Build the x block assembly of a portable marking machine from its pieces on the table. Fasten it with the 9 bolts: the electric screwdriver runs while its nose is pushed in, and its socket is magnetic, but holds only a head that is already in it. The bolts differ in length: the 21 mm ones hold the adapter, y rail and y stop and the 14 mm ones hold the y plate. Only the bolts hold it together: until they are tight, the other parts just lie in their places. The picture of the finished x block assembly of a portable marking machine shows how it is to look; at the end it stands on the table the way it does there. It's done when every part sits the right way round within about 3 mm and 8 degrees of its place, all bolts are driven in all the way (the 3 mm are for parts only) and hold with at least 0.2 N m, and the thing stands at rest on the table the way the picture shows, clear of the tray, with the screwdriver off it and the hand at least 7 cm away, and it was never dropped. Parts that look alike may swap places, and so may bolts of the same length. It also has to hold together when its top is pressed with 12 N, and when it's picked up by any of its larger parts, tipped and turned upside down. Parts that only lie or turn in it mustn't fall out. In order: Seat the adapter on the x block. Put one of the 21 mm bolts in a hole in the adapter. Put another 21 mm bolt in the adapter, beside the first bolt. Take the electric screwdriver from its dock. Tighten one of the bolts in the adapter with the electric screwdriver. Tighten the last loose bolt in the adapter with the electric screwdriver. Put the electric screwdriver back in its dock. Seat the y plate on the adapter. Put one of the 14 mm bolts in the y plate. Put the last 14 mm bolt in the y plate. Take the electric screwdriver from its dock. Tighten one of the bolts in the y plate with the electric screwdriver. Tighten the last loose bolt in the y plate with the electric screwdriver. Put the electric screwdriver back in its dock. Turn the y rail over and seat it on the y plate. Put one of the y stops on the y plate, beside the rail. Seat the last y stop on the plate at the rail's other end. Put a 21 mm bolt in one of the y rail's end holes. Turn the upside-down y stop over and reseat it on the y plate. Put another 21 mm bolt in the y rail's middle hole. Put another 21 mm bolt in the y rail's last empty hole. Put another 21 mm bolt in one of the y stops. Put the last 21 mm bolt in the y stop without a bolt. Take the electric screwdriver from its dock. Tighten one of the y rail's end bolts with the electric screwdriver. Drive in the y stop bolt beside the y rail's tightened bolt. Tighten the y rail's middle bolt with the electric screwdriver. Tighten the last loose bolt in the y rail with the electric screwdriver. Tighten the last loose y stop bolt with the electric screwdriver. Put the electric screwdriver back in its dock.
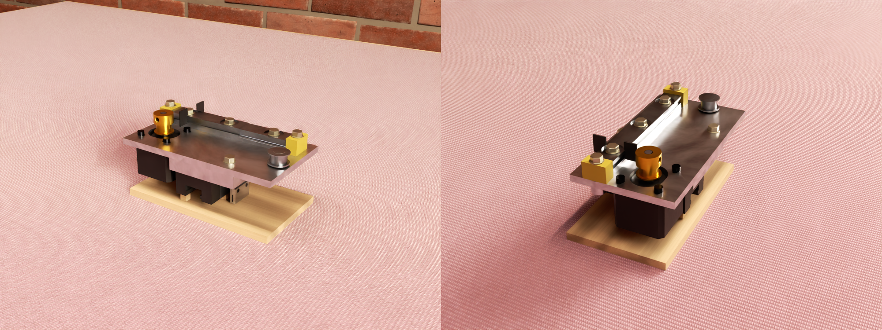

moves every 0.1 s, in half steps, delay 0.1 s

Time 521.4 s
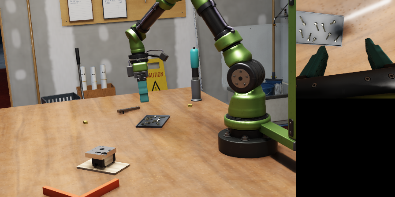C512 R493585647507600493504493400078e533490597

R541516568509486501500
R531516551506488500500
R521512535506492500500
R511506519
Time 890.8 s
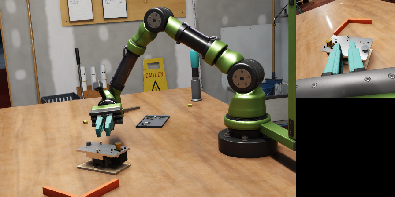C512 R462588569493524403401507509016e509512604

R550476573514532486500
R556482578516536486500
R557484582516540486500
R557486582515540484500
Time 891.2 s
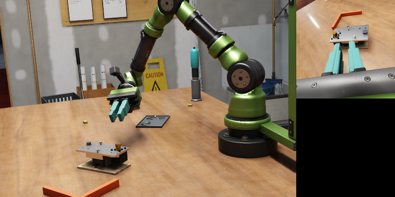C512 R472582585474535410406514532016e521500604

R558490583513542483534
R558492585513544483500
R558492585514544485500
R556492586512544485500
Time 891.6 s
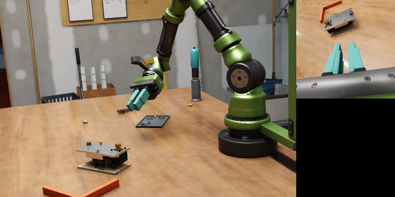C512 R484580603453548426424519562016e533491601

R555492587511546483500
R555494589509548484500e527484482
R556494590510550486500
R556492590508550487500
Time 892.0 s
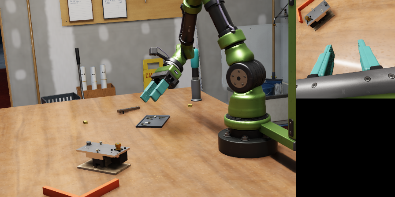C512 R496578622437560450452520585050e541486598

R554490591508552487500
R553494594509552488500
R553498594509554488500
R553498596507556489500
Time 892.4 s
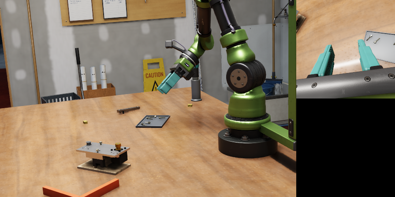C512 R508576641430568480489518598050e546484596

R554496597507556491500
R550496599508556493500
R547498600506556494500
R547500602507556495500e472514516
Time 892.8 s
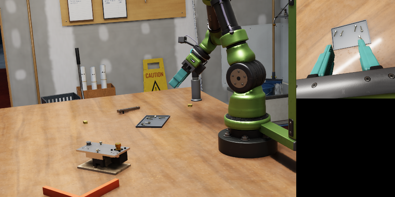C512 R520575662433573512530512595050e547484596

R550500603509556495500
R550500603509556495500
R549500606509556497500
R547502606510554498500
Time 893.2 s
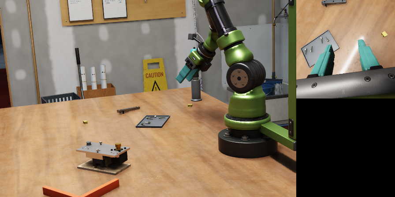C512 R530575684446574541566507575050e541487601

R546504605511554500500
R545508603513554500500
R543508601513554500500
R539508590513548500500
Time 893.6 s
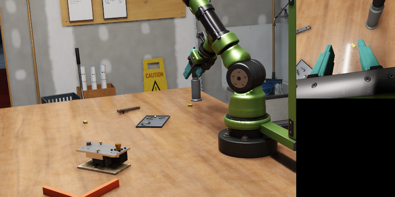C512 R541576706467570564590502544050e532496609

R532508578511540500500
R523506558508530499500
R514506538506520500500
R505504519
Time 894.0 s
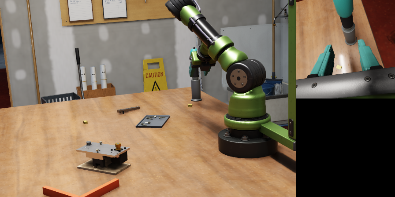C512 R548577723488565575599500515050e525505616

R501502508502504499500
hold
hold
hold
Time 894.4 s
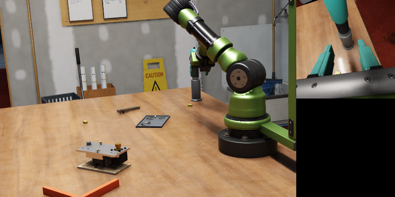C512 R549577725492564577599500510050e524507617

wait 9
R499502504
R499504509
R498506518
R495508527
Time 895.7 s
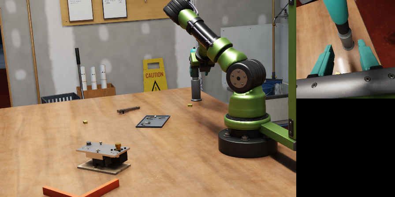C512 R549578726492564577599500510050e524508618

R493510534e494532525
R495510540e487546528
R495508540e485550529
R496506537e488550526
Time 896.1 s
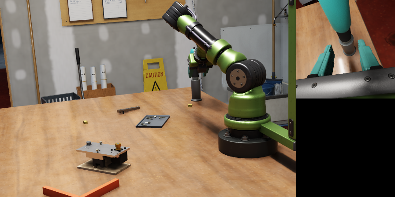C512 R547580733492564577599500510050e522515623

R496504531500500500500e491542522
R496504525
R498502518e496526512
R498502511
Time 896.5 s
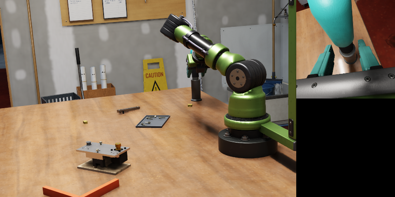C512 R547581740492564576599500511050e521523628

hold
Re499506503
R500500500500500500460
R500500500500500500460
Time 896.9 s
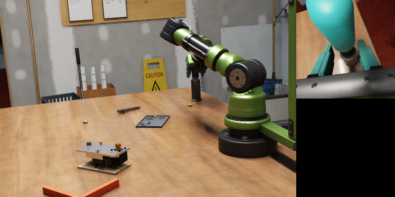C512 R546581742492564577599500511050e520526629

R500500500500500500460
R500500500500500500460
R498500501500498500470
hold
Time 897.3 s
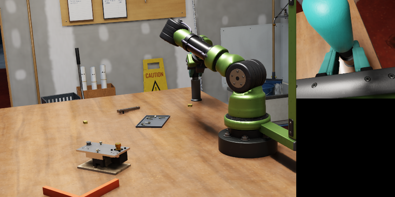C512 R547581742492564577599500510030e520526629

hold
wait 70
R497492499
R497480499
R497460499
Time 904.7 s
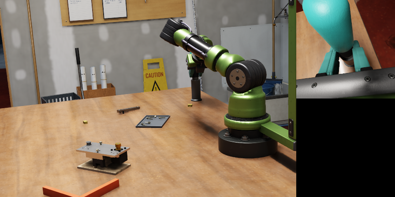C512 R547581742492564577599499511030e520526629

R500444500
R502436499
R502434499
R503436501
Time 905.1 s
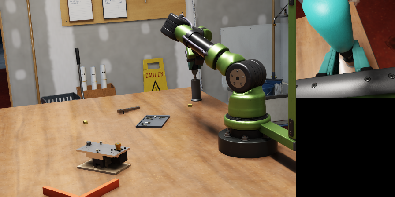C512 R546571741491564576599500511030e521521627

R500440500e504486494
R495448491500498500500
R484456480500492500500
R469464467497484499500
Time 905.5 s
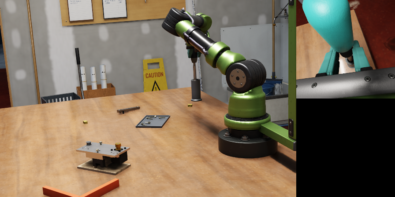C512 R546559741491564576599500512030e522517625

R455472452495476498500
R442480438495468498500
R435488426495464498500
R431490421494462496500
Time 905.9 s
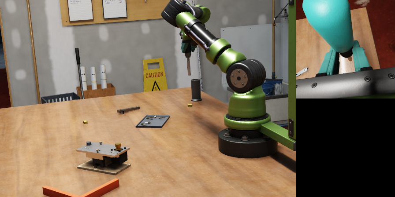C512 R537553731480566572596499528030e522508617

R431492421494460496500
R432492418494460496500e509460448
R433494416495460498500
R435494413495460498500
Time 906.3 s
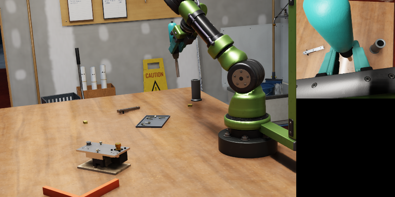C512 R523551714463570562584497554030e524498604

R436494410497458497500
R437494408497458497500
R439494407495460498500
R441498406497460497500
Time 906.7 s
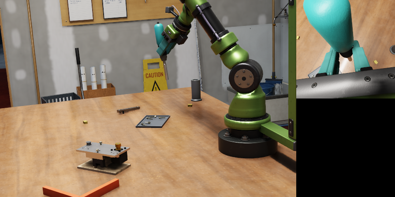C512 R510550695449572547565497576030e529490593

R443502406497458499500
R442504404497458499500
R444504403497458499500
R447504404497458499500
